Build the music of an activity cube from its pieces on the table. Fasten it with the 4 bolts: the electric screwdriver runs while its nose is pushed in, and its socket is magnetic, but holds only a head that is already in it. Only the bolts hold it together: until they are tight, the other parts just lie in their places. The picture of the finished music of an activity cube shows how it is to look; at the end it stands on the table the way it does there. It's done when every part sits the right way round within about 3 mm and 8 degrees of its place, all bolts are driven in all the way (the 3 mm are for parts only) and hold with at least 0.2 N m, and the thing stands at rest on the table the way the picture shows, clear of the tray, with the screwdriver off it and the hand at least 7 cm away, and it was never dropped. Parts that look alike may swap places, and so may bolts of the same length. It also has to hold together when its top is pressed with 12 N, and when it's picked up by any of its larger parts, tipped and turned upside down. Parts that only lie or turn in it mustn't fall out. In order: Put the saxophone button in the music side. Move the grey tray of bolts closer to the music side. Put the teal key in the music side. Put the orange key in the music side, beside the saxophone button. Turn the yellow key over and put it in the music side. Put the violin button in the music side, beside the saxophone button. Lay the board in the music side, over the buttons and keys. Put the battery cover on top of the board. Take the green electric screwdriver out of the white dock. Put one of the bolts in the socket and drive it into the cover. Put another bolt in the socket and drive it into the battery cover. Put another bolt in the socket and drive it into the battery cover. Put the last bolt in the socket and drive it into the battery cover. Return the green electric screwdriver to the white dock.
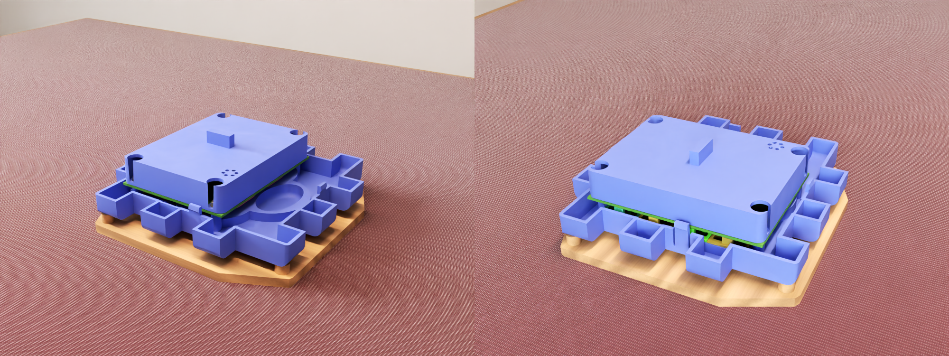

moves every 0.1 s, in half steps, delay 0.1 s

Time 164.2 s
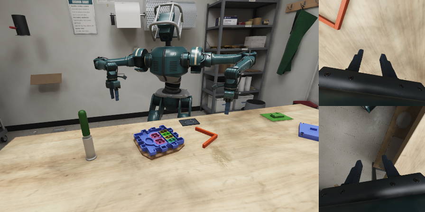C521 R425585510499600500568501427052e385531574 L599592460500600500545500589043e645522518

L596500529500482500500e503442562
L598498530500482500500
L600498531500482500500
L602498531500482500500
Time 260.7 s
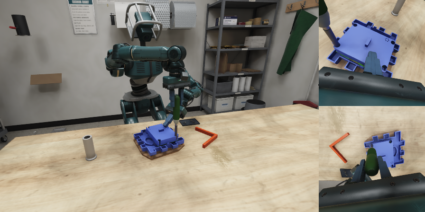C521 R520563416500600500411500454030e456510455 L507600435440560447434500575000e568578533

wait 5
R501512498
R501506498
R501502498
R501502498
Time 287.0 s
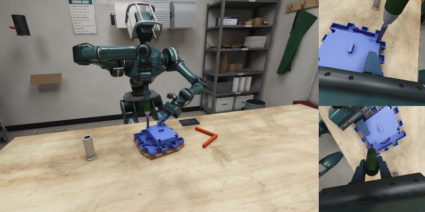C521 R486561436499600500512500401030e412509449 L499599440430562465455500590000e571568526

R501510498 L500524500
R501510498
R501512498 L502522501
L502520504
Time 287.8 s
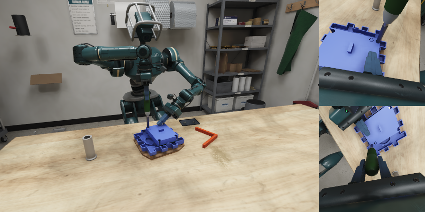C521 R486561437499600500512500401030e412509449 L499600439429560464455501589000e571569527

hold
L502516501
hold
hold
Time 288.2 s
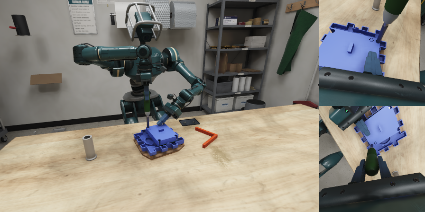C521 R486561437499600500512500401030e412509449 L499600439429560464455501590000e571569526

hold
L502518501
R500512497
hold
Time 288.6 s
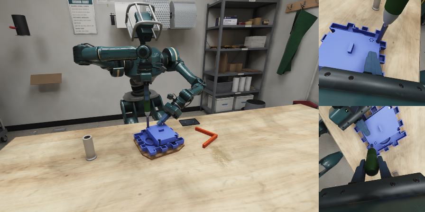C521 R486561437499600500513500401030e412510449 L499600439429560464455501590000e571569526

hold
R501512498
hold
L502516501
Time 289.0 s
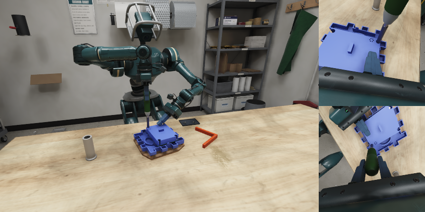C521 R486562437499600501512501401030e412510449 L499600439429560464455501590000e571569526

R500512497
L502518501
hold
R501512498
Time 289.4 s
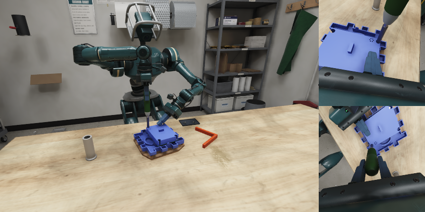C521 R486562437499600501513501401030e412510449 L499600439429560464455501590000e571569526

hold
R500512497
R500512497
hold
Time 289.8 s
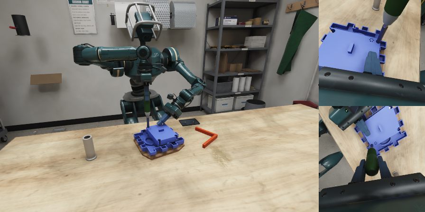C521 R486562437499600500513501401030e412510449 L499600439429560464455501590000e571569526

hold
R501512498
L502516501
R500512497
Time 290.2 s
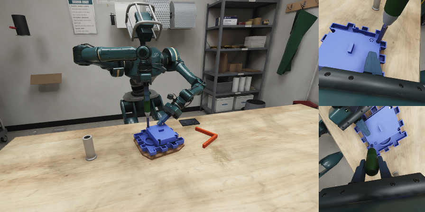C521 R486562437499600500512501401030e412510449 L499600439429560464455501590000e571569526

R500512497 L502518501
hold
R501512498
hold
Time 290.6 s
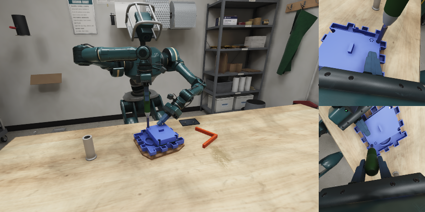C521 R486562437499600501513501401030e412510449 L499600439429560464455501590000e571569526

hold
R500512497
hold
hold
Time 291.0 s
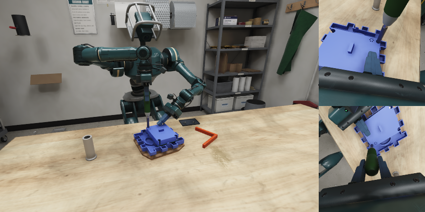C521 R486562437499600500513501401030e412510449 L499600439429560464455501590000e571569526

R501512498
hold
hold
R500512497
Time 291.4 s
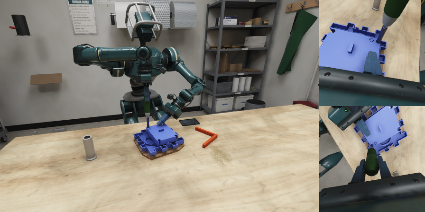C521 R486563437499600500512500401030e412510449 L499600439429560464455501590000e571569526

hold
hold
hold
hold
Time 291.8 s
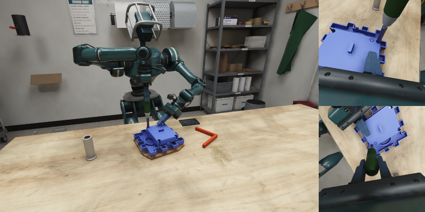C521 R486563437500600501513501401030e412510449 L499600439429560464455501590000e571569526

R501512498
hold
hold
hold
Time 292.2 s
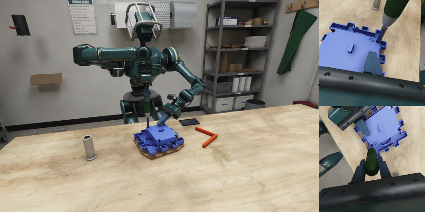C521 R486563437499600500513500401030e412510449 L499600439429560464455501590000e571569526

R500512497
hold
hold
R501512498
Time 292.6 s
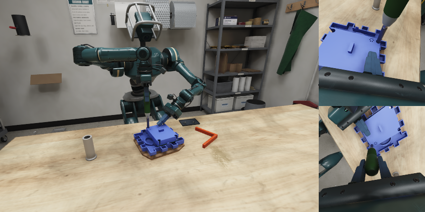C521 R486563437499600501513501401030e412510449 L499600439429560464455501590000e571569527

hold
hold
hold
hold
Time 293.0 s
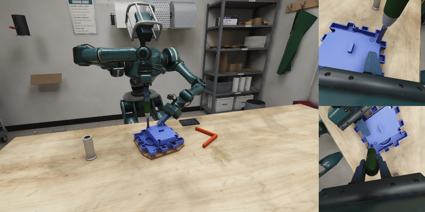C521 R486563437499600500513501401030e412510449 L499600439429560464455501590000e571569526

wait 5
R500510497
R500504497
R500500497
R501500498
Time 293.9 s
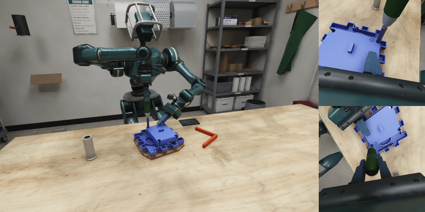C521 R486563437500600501513501401030e412510449 L499600439429560464455501590000e571569527

R501506498
R500510497
R500514497
R500518497
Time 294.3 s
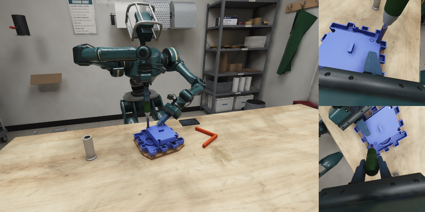C521 R486562437499600501513501401030e412510449 L499600439429560464455501590000e571569526

R501518498
hold
R500512497 L500514500
R500508497
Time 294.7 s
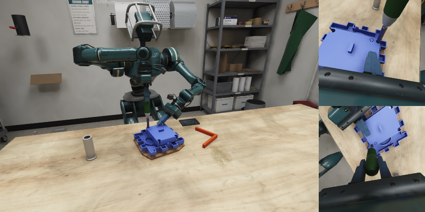C521 R486563437499600500513500401030e412511449 L499600439429561464455501590000e571569527

R500500497
R500492497
R500482497
R500470497
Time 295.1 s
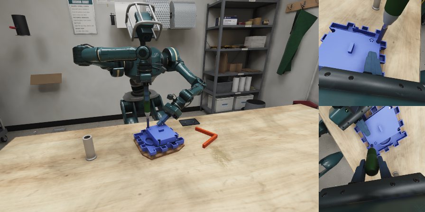C521 R486562437500600501513501401030e412510449 L499600439429561464455500590000e571569526

R501458498
R501460498
R500468500
R502480501
